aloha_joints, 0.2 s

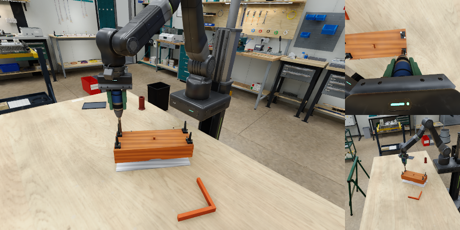R joints -9 39 83 0 58 -48, 576 18 257, 0 1 -100, 83 -55 0, 37. Torso joints 533. Base. Camera 857 570 552, -64 -61 -48, -71 70 7
[-0.159, 0.688, 1.449, 0.006, 1.006, -0.830, 0.33, 0.533, 0.000, 0.000, 0.000]

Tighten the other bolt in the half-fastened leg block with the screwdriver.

[-0.160, 0.691, 1.451, 0.006, 1.002, -0.830, 0.24, 0.533, 0.000, 0.000, 0.000]
